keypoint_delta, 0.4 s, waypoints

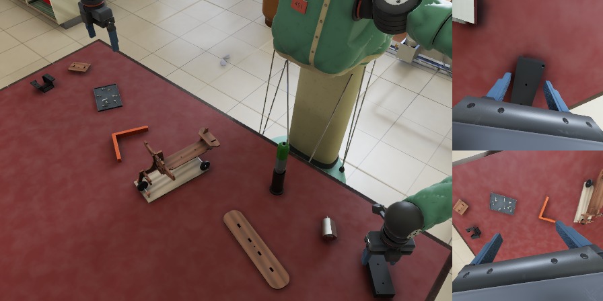R -394 712 1119, 0 100 0, 76 0 -65, 110. L 427 1023 510, 0 100 0, 100 0 -1, 67. Camera 1057, 0 74 67, 100 0 0

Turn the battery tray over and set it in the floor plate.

R500500500500500500501499500 L500512501500500497500500499
